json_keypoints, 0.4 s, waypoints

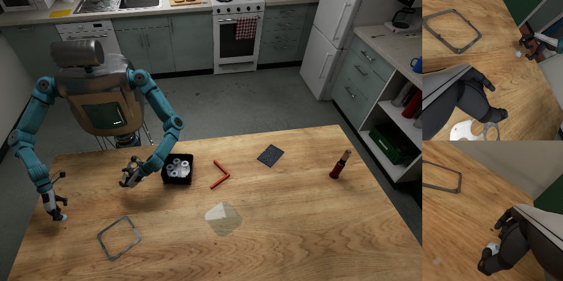R 633 -169 809, 0 23 -97, 100 0 0, 30, tips 16 16 107, 16 78 108, 6 44 74. L 505 107 863, -57 -74 -35, -76 32 57, 30, tips 16 -16 125, 16 -78 126, 6 -44 71. Base. Camera 1250 499 1902, -66 6 -75, 12 99 -3
{"right": {"points": [632.8, -197.4, 925.9, 608.0, -169.4, 809.1, 658.5, -169.4, 809.3], "thumb": [15.7, 15.5, 107.3], "index": [15.8, 78.3, 108.3], "middle": [6.2, 43.7, 74.2]}, "left": {"points": [573.5, 195.8, 905.4, 485.8, 115.0, 877.1, 523.8, 99.1, 848.8], "thumb": [15.6, -16.2, 124.9], "index": [15.8, -78.1, 126.0], "middle": [6.3, -44.2, 70.8]}, "base": [0.0, 0.0, 0.000]}

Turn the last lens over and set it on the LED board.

{"right": {"points": [641.6, -243.2, 910.4, 616.7, -210.4, 794.8, 667.6, -210.4, 795.1], "thumb": [15.8, 15.2, 107.3], "index": [15.5, 78.7, 107.6], "middle": [6.5, 43.8, 74.0]}, "left": {"points": [563.7, 144.6, 851.9, 493.1, 45.0, 872.1, 530.2, 28.0, 827.6], "thumb": [15.4, -6.9, 124.3], "index": [15.7, -86.2, 125.4], "middle": [6.3, -44.0, 73.7]}, "base": [-0.2, 0.2, 0.000]}
